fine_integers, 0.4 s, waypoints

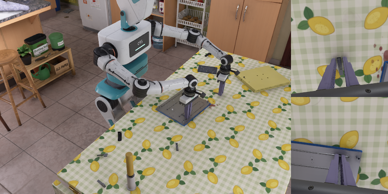R 517 -27 28, 0 0 -100, -16 -99 0, 7. L 591 327 17, 0 1 -100, 8 -100 -1, 20. Base. Camera 1045 -1211 1153, -46 65 -61, 82 57 -2
51665,-2736,2777,31285,-2579,4,663,59109,32662,1741,-31333,-1194,0,2017,0,0,0

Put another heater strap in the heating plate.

51719,-2656,2577,31302,-2580,-12,2163,59120,32664,1756,-31333,-1209,2,17,-16,3,-2
